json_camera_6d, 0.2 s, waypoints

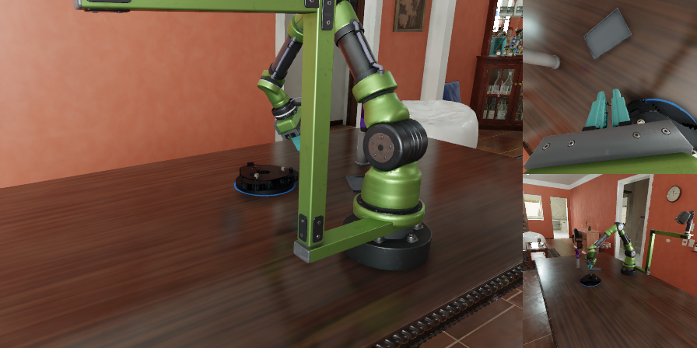R 128 -65 1173, 47 78 40, -28 57 -77, 13. Camera 1175, 0 -94 -33
{"arm": {"position": [0.128, -0.065, 1.173], "rotation": [0.836, -0.249, -0.488, -0.282, 0.568, -0.773], "gripper": 0.013}}

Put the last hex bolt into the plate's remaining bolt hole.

{"arm": {"position": [0.079, -0.075, 1.176], "rotation": [0.769, -0.494, -0.405, -0.088, 0.546, -0.833], "gripper": 0.000}}
